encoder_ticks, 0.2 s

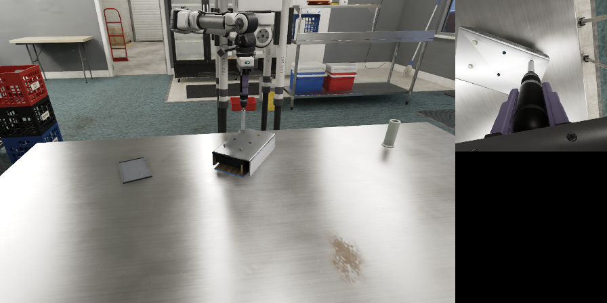R joints 83 100 -83 126 101 -90 -44, 603 -128 242, 0 0 -100, -100 4 0, 30. Torso joints 677. Base. Camera 1593 -305 520, -88 10 -47, 12 99 -1
2996,3180,1099,3478,3200,1026,1542,30,677,0,0,2048

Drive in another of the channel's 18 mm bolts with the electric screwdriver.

2995,3178,1096,3478,3197,1028,1541,1,676,0,0,2048
